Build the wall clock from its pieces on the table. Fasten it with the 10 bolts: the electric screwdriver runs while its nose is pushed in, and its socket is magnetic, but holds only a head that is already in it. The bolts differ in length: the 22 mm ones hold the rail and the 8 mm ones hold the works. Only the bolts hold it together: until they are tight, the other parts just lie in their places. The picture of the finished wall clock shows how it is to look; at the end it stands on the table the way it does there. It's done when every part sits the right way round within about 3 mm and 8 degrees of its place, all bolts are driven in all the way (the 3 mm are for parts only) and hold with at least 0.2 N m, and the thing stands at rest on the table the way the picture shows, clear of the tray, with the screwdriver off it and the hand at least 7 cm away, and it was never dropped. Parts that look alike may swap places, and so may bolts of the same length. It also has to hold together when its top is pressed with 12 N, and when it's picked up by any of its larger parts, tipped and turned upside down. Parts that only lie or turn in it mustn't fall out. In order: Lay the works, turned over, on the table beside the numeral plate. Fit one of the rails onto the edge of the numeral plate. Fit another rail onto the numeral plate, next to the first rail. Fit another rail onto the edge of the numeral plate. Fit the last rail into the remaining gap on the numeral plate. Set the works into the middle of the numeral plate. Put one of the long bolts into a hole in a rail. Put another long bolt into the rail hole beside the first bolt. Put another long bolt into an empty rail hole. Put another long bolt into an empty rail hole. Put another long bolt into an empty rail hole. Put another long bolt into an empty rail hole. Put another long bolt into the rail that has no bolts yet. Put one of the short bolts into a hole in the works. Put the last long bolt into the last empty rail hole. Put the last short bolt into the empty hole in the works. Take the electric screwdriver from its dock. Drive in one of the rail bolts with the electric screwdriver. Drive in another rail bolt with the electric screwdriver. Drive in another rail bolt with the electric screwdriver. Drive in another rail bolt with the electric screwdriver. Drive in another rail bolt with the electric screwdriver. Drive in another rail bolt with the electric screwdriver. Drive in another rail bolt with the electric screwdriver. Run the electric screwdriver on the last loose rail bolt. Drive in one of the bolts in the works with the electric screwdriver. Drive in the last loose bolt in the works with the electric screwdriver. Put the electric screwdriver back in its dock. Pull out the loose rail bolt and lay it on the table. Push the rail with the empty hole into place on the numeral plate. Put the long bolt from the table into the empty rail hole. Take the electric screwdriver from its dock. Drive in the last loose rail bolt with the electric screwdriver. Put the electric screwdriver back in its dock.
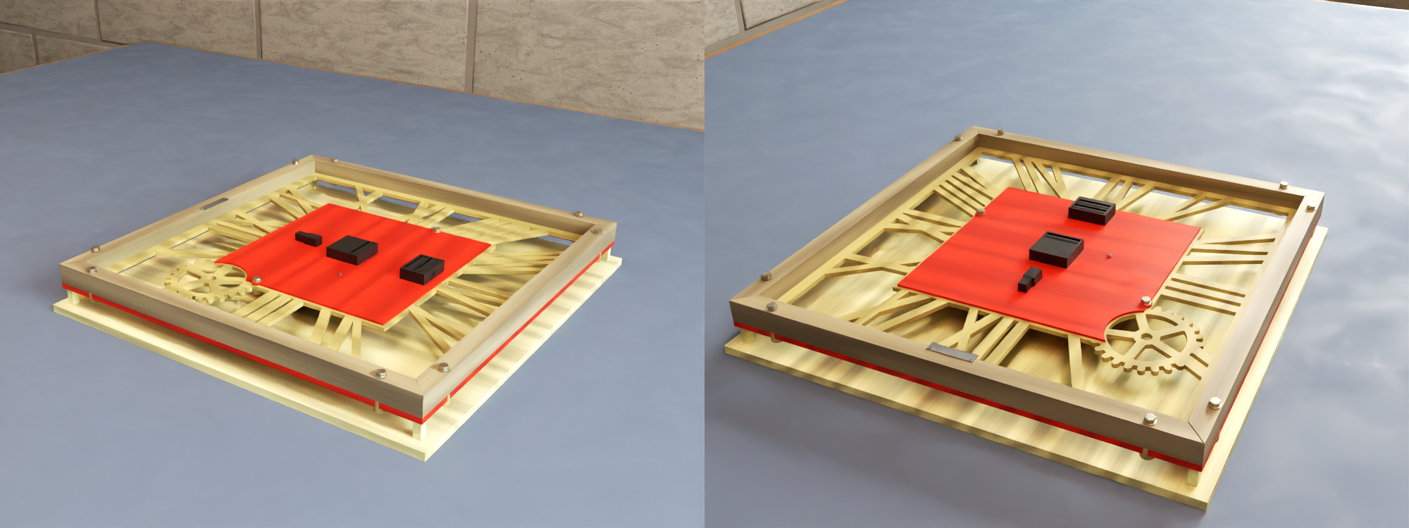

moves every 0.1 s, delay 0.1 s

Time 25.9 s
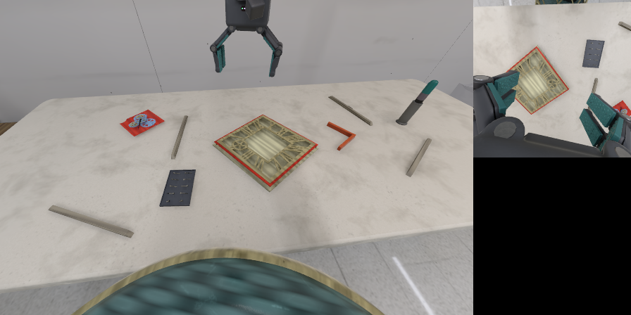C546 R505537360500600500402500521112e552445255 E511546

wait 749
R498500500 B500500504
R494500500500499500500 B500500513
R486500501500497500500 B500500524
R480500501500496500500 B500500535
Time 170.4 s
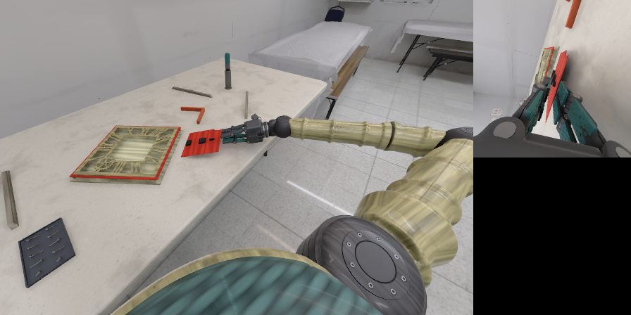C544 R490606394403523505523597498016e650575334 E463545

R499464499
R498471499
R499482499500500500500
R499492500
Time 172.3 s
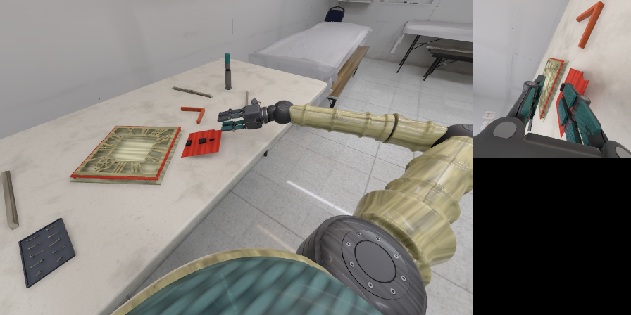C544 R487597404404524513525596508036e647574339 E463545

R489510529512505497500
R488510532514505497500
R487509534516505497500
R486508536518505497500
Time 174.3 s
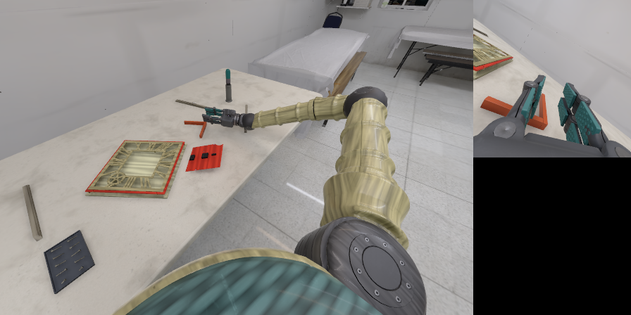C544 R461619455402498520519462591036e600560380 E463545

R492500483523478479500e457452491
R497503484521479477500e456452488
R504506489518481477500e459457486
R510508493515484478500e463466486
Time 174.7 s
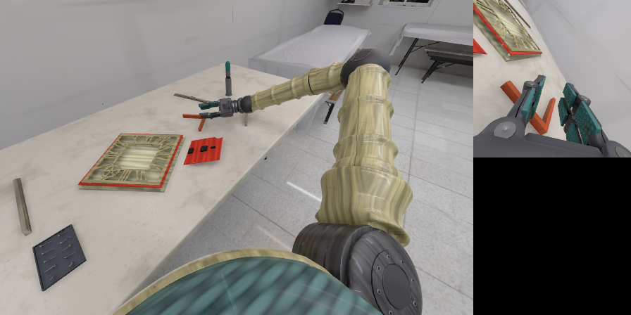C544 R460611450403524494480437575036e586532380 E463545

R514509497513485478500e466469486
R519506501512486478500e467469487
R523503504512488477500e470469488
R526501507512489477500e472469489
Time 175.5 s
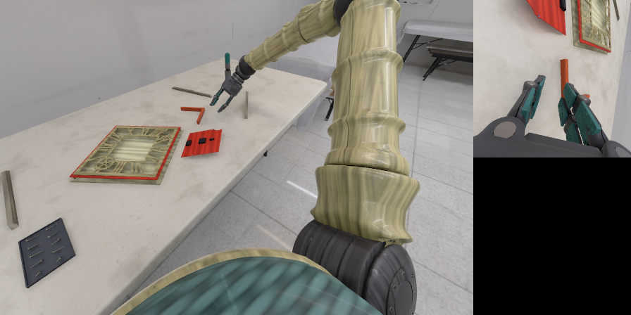C544 R481605454443580484420450535036e565500371 E463545

R530488516510495481500e478479489
R529487516509495482500e480481490
R528486515508495483500e482484491
R528487514508495484500e484487492
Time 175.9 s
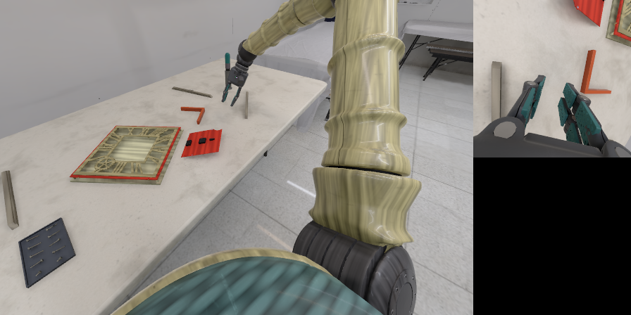C544 R495600461468594492407470522036e557492367 E463545

R527490512506496485500
R526492510505496487500e487492495
R523495508504495488500
R522497506503495490500
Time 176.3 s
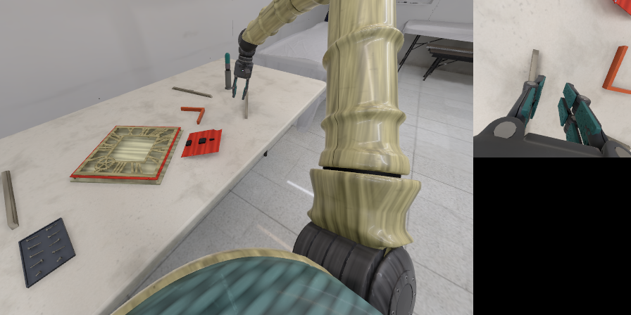C544 R508596466488599498402488513036e552488364 E463545

R517498505502496492500
R512498503501498494500e496500500
R507499501500499496500
hold
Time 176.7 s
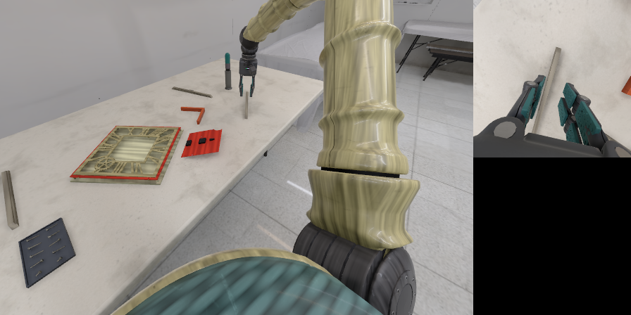C544 R515594468499600500400499508036e550487364 E463545

R500500500
hold
hold
hold
hold
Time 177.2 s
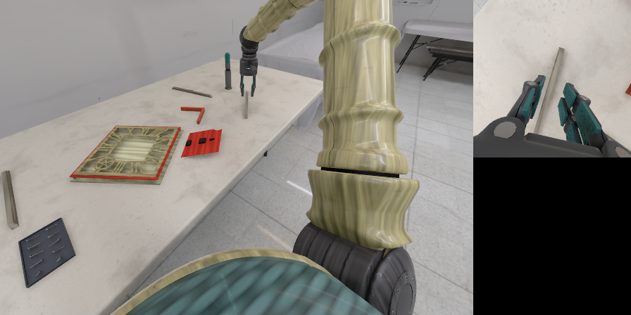C544 R515595468500600500400500508036e550487364 E463545

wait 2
R500503499
R500510499
R500518500
R500524500
R501524500
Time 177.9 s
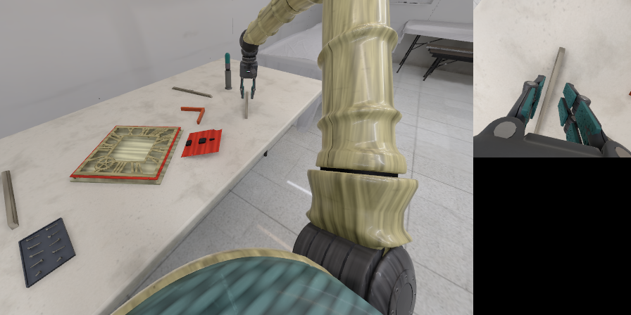C544 R515600468500600500400500508036e549490366 E463545

R500518500
R500510499
hold
hold
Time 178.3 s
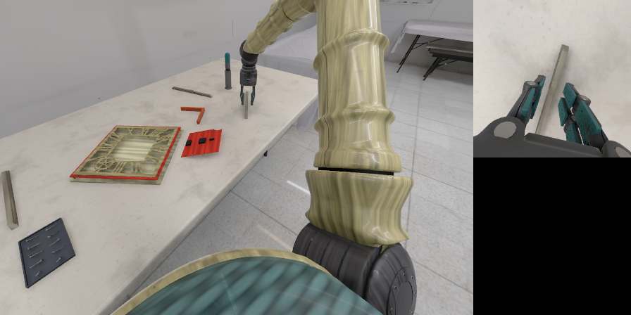C544 R516607468500600500400500508036e549492368 E463545

R499499500
hold
hold
hold
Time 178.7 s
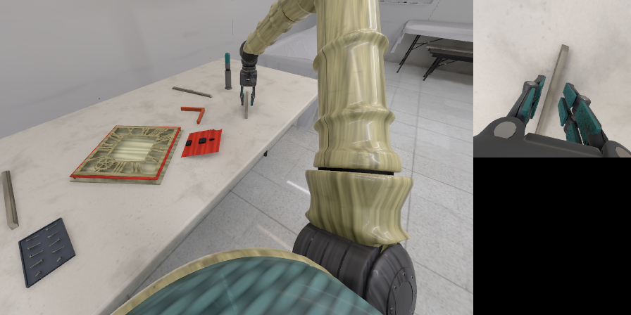C544 R516607468500600500400500508036e549492368 E463545

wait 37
R500500500500500500489
R500505503
R499512508
R498517511
R497518511
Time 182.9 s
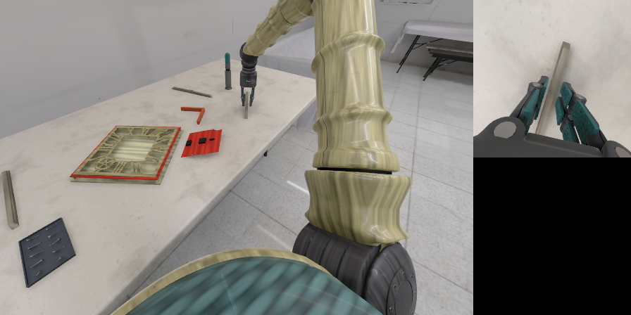C544 R515611471500600500400500508025e547496371 E463545

R498516506
R500513501
R501507499
hold
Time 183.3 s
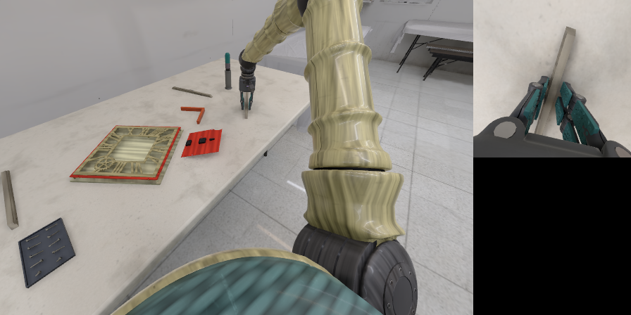C544 R515617473500600500400500508025e546500374 E463545

R500501499501500500475
hold
hold
hold
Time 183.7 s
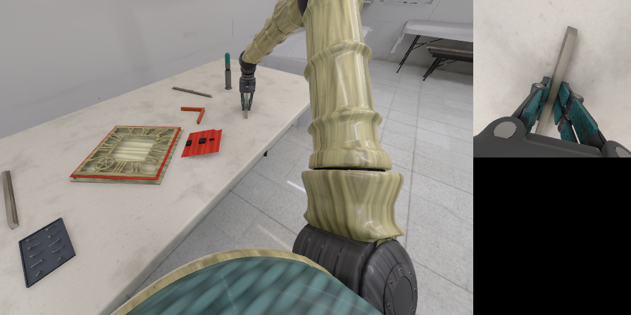C544 R515617473500600501400500508015e546499374 E463545

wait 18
R500501500499500500500
hold
hold
hold
hold
hold
hold
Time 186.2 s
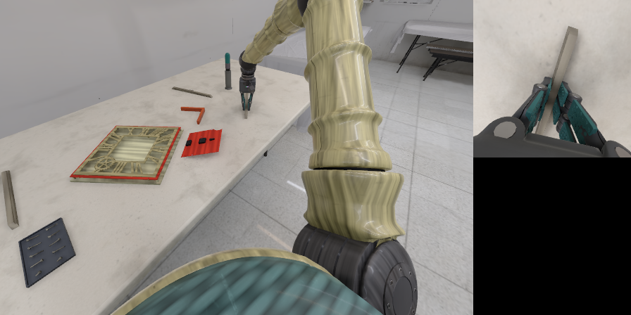C544 R515617473500600500400500508015e546499374 E463545

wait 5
R499500500
R499492499
R499481499e505492495
R495466496499499501500
R490457491498498502500
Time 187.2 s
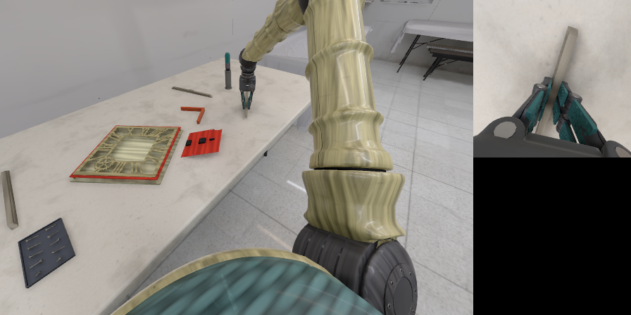C544 R515613473499600500400499508015e548496371 E463545

R478465483496495504500
R466479474494493507500
R459490469493492509500e510496496
R457494466492491510500
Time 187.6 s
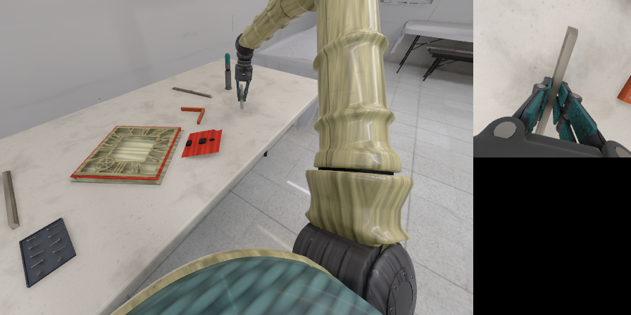C544 R504600465492599493400492500015e550491367 E463545

R457495465492491511500
R457495464493492511500
R457496464493492511500
R457496464493492511500e510507504
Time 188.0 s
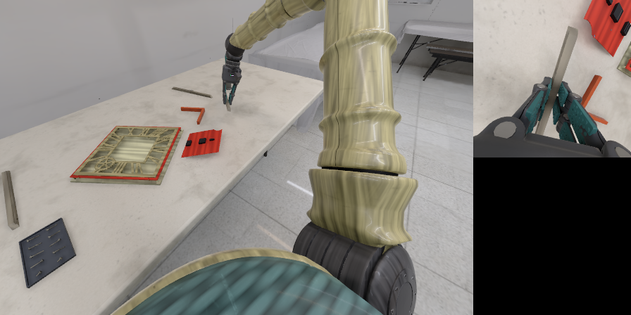C544 R485598450479596482403477489015e553491367 E463545

R457498464493492512500
R458498464494492512500
R457497463494492512500
R457496462494492513500
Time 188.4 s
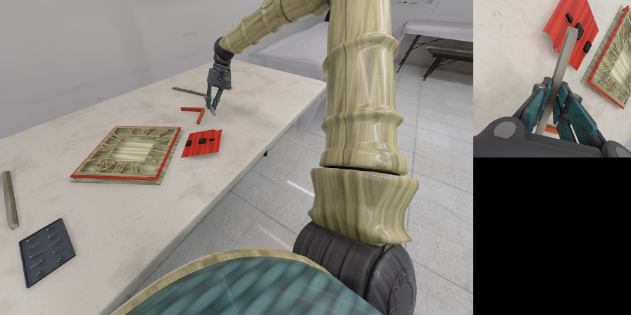C544 R467597435467589470410460481015e556494369 E463545

R457497465495493513500
R456498468495493513500
R454497467495493513500
R455496465495493514500
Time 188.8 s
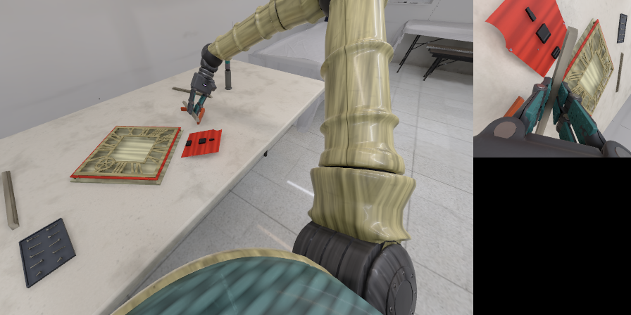C544 R448595421455580460422443475015e555499372 E463545

R455495464496494514500e500519512
R454496464496494514500
R454496465496494514500
R455496466496495514500
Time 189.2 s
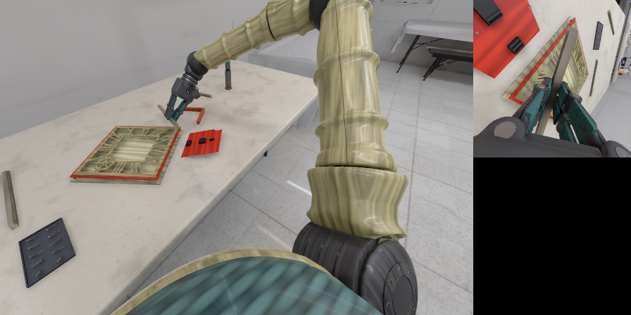C544 R428593406445568451437428471015e553506377 E463545

R457496465496496514500
R458496464496496515500
R459497466497496514500
R461499470497496513500
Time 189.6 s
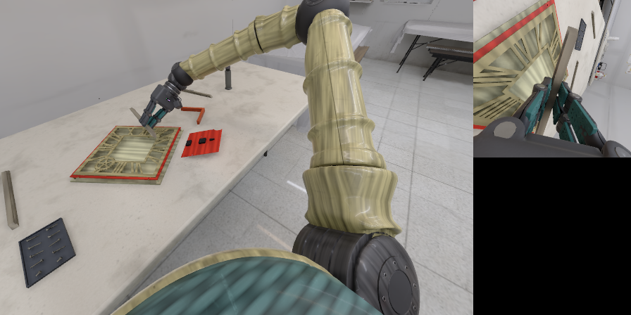C544 R409591392437553444455416471015e547515383 E463545

R471504478498497510500
R483509487499499507500
R493511494
R498513497
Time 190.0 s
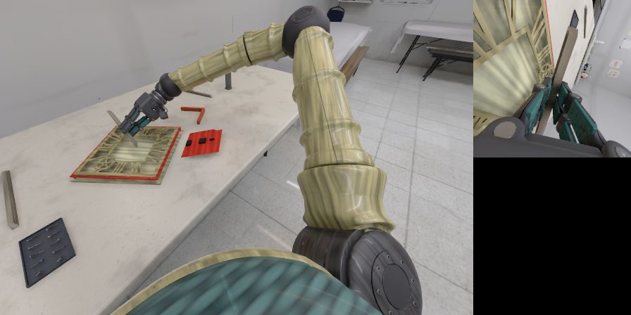C544 R399594384433544440467410471015e544522386 E463545

R500519498
R501527499
R501528500
R501523500
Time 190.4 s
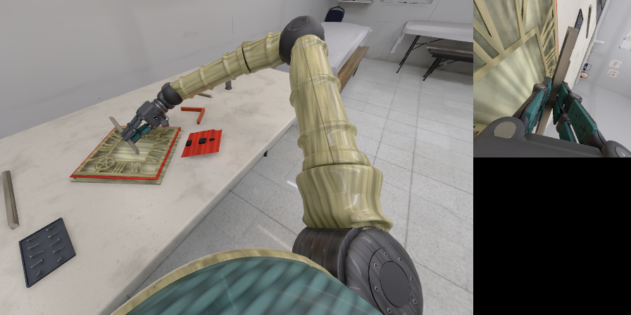C544 R399603383433544440467410471015e543528388 E463545

R501513499500500500500
hold
hold
hold
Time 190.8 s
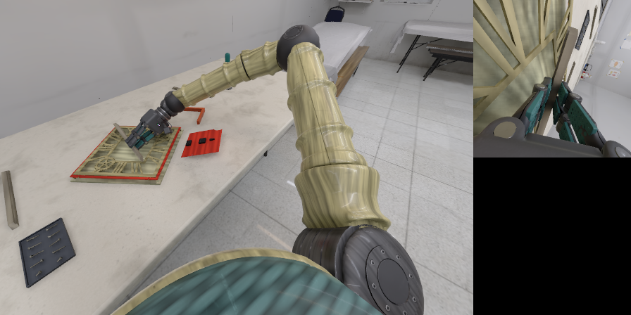C544 R399608383433544440467410471015e542530389 E463545

hold
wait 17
R500501500
R499505500
R499509499500499500500
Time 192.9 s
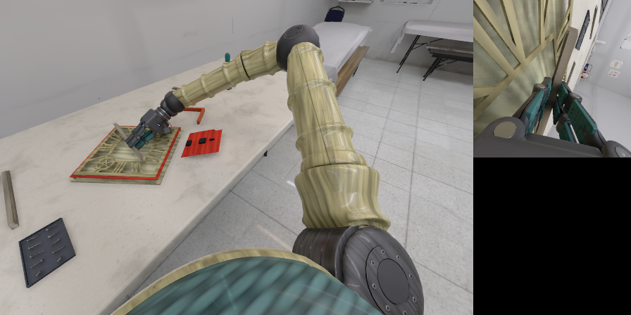C544 R399609383433544440467410471015e542530389 E463545

R500508499
R500506499
hold
R500501499500500500514
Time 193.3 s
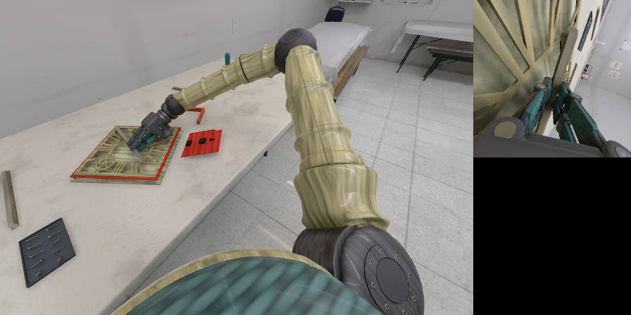C544 R399612383433544440468410471015e541532390 E463545

R500500500500500500505
hold
hold
hold
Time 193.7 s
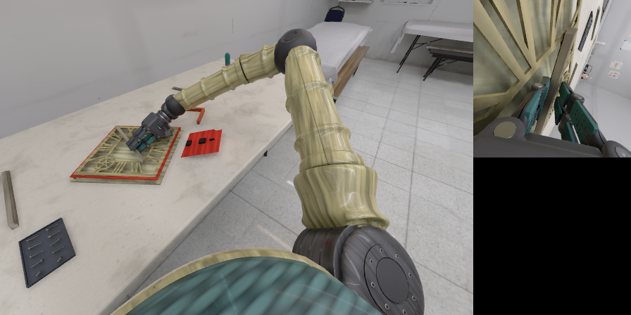C544 R399612383433544440468410471020e541532390 E463545

hold
R500501500
hold
hold
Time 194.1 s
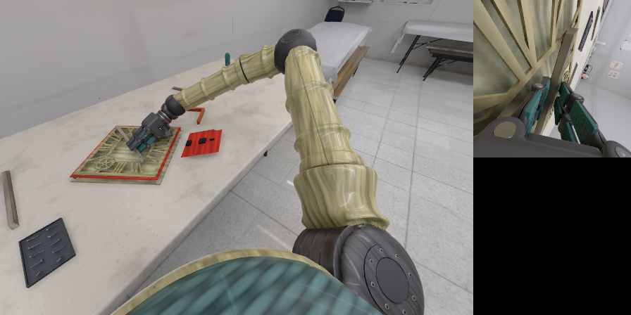C544 R399612383433544440468410471020e541532390 E463545

hold
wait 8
R501500500500500500503
R504498503
R507495506500500500507
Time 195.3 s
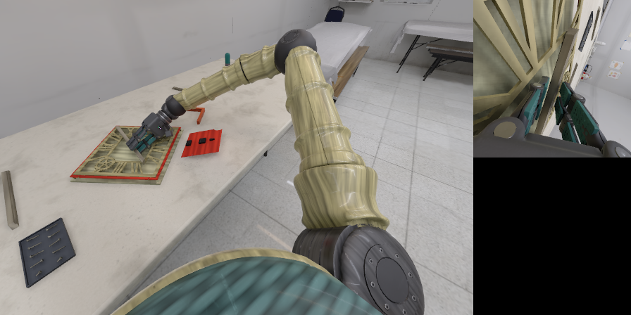C544 R400612384433543440468410471023e542532390 E463545

R510491510502500497500
R513488511505500494500
R509486506509500491500
R504488499511500488500
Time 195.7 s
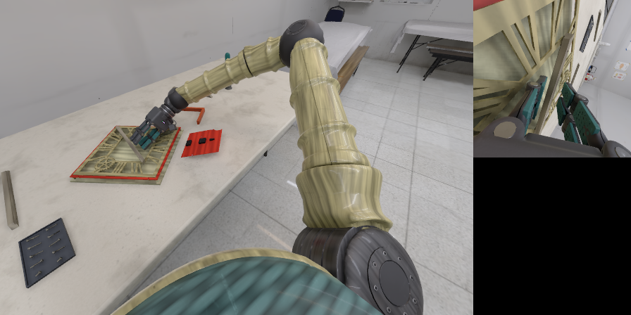C544 R405607388437552443461415465030e543523386 E463545

R500490496513500486500
R500490496514500485500
R501489496514499485500
R500489496514499485500
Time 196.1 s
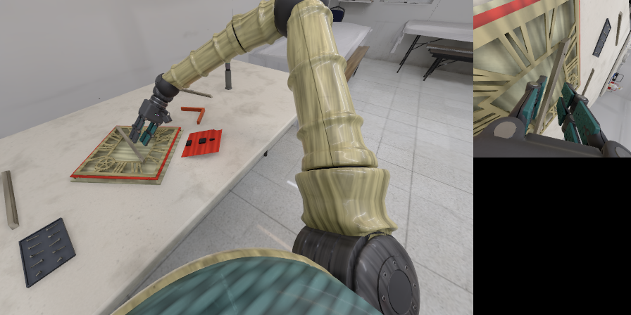C544 R405603386450574455445432451030e532502375 E463545

R499491496514500485500
R498493495514500485500
R496495493513500486500
R494497491513500486500e456469458
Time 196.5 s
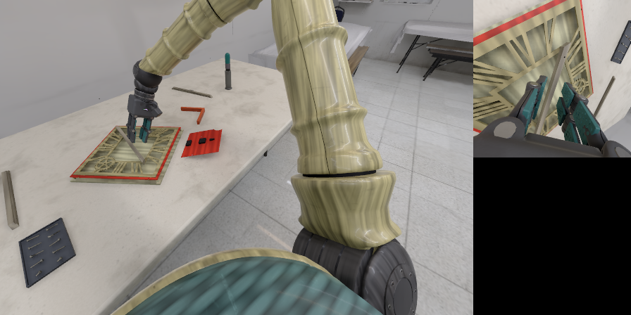C544 R405600384467590470433456440030e516484359 E463545

R493499491514500485500
R493499491514500485500
R494499490514500485500
R495500490513500486500
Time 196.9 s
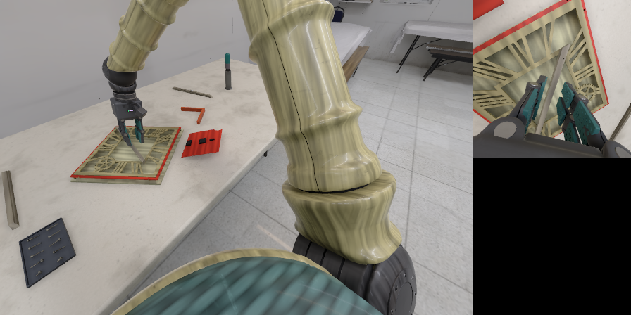C544 R402599381488599489427484434030e496474339 E463545

R496505493510500489500
R497511496507499493500
R499511499504500496500
hold
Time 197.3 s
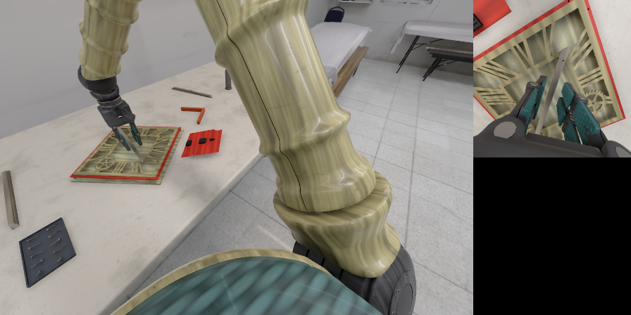C544 R401603379500600500426500433030e483473328 E463545

R500499499500500500500
hold
hold
hold
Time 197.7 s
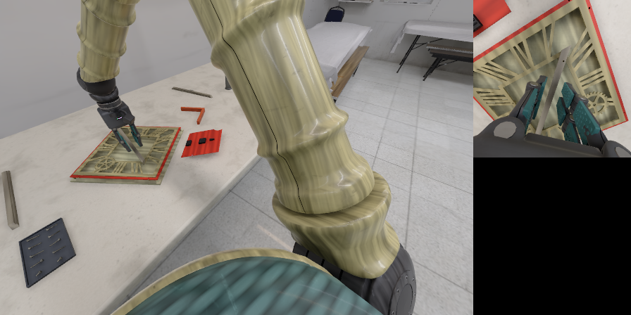C544 R401603379500600500426500433030e483473328 E463545

hold
hold
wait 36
R499503500500500500492
R499510499
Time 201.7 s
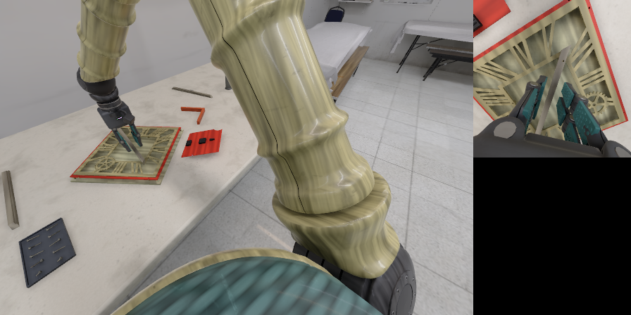C544 R401603379500600500426500433030e483473329 E463545

R499516499
R499515499
R500511499
hold
